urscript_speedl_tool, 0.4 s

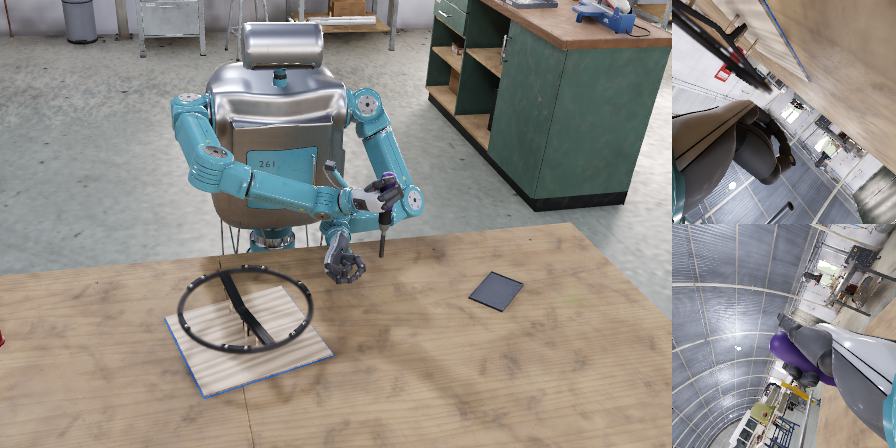R 202 725 1384, 89 -41 22, 22 -6 -97, 0, tips 67 95 78, 21 31 75, 5 28 63. L 106 964 1345, 69 -4 -72, 71 -12 69, 0, tips 18 -42 106, 19 -54 107, 6 -45 63. Base. Camera 1093, 3 52 85, 100 -5 0

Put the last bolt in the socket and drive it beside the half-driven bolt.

speedl(in_tool([-0.017, -0.015, -0.031, 0.00, 0.00, 0.00]), a=5) # right
rq_move(255) # right
set_thumb([0.000, 0.000, 0.000]) # right
set_index([0.000, 0.000, 0.000]) # right
set_middle([0.000, 0.000, 0.000]) # right
speedl(in_tool([0.000, 0.000, 0.000, 0.00, 0.00, 0.00]), a=5) # left
rq_move(255) # left
set_thumb([0.000, 0.000, 0.000]) # left
set_index([0.000, 0.000, 0.000]) # left
set_middle([0.000, 0.000, 0.000]) # left
set_base([0.000, 0.000, 0.000])
